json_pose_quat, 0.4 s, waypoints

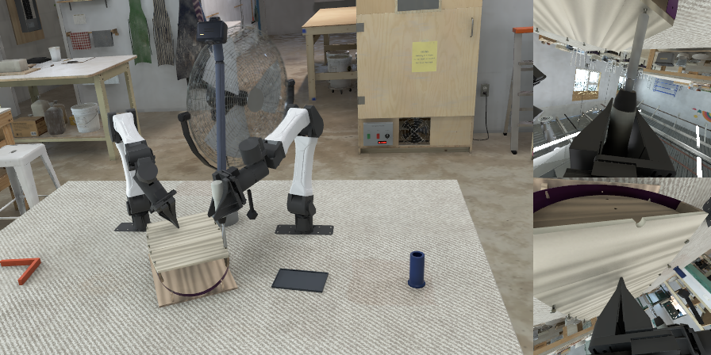R 284 -67 129, 21 59 -78, -68 66 31, 0. L 412 104 228, 69 -67 -28, 69 72 0, 29. Camera 1657 535 852, -91 -20 -37, -18 98 -8
{"right": {"position": [0.284, -0.067, 0.129], "rotation": [0.212, -0.325, 0.885, 0.256], "gripper": 0.000}, "left": {"position": [0.412, 0.104, 0.228], "rotation": [0.557, 0.298, 0.742, -0.226], "gripper": 0.029}}

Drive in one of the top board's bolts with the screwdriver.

{"right": {"rotation": [0.213, -0.325, 0.885, 0.256]}, "left": {"rotation": [0.557, 0.299, 0.741, -0.226], "gripper": 0.019}}
